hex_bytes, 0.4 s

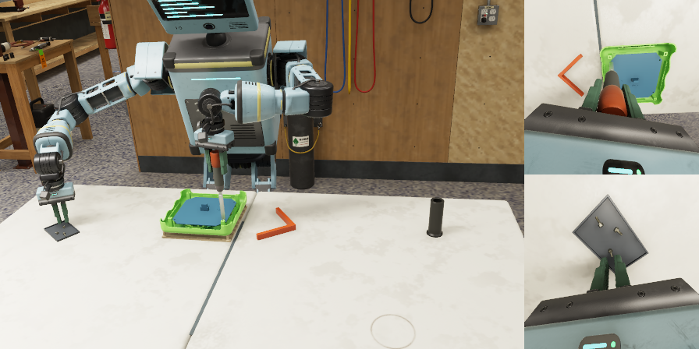R -730 836 1522, 0 100 0, -96 0 -26, 12. L -176 640 1423, 0 100 -1, -88 1 47, 34. Base. Camera 868, -3 42 91, 100 7 0

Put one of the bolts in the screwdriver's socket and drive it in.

800800800800800800E477FE81C800800800800FEF800800800
